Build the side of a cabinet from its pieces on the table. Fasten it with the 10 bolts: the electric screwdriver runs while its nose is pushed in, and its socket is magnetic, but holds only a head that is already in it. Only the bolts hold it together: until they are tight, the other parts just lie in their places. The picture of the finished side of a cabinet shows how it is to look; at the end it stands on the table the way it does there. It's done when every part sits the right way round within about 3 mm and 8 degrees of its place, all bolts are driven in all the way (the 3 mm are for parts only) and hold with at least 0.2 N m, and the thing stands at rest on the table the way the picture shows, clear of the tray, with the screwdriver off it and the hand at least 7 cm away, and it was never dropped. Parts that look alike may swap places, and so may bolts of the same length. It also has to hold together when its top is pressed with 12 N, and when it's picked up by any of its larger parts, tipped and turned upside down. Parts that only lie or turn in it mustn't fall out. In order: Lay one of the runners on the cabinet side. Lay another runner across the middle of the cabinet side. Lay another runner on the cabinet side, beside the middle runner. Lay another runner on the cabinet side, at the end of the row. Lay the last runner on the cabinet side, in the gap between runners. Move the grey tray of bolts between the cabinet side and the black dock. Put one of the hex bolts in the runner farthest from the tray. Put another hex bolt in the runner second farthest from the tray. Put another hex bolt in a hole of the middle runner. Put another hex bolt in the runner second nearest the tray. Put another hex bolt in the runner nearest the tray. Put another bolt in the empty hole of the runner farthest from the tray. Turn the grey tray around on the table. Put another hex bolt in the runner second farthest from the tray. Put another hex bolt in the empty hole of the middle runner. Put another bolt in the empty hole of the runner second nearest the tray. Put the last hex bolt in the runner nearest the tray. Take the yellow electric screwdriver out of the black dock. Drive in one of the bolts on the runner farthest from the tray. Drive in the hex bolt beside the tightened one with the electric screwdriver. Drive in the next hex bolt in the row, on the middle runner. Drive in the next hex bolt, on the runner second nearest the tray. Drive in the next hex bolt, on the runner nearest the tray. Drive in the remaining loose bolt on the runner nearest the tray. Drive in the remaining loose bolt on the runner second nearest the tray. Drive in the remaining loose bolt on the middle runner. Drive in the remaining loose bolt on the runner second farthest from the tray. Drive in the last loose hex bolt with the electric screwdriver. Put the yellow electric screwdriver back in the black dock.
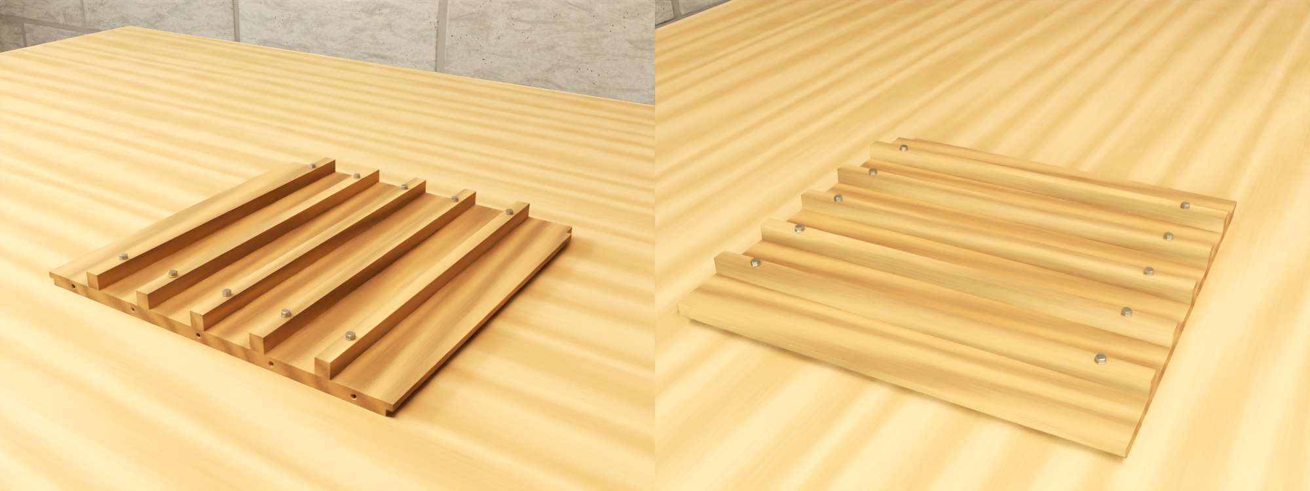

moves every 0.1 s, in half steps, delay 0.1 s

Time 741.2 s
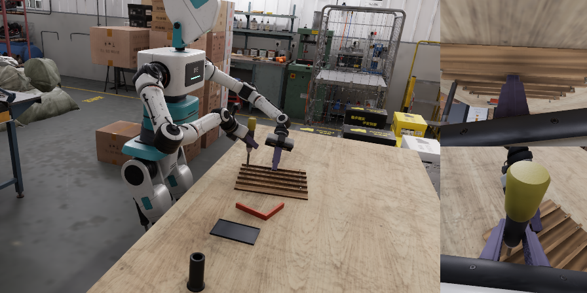C520 R549635636561561550564500423030e465599540 L574661630481567428598518490000e543595735

hold
R502512499e490522510
R502514499
hold
hold
